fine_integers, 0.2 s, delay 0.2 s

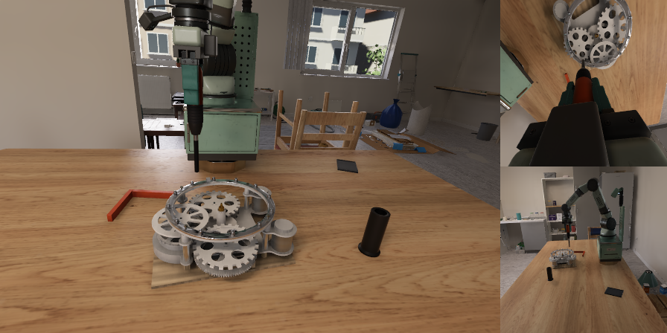R 388 -79 1075, 0 0 -100, 99 -16 0, 33. Camera 930 -52 1158, -90 16 -40, 15 99 6
38782,-7929,107496,-23903,-20319,17,3281

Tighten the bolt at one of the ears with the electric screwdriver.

39442,-11444,105354,-23919,-20369,42,0
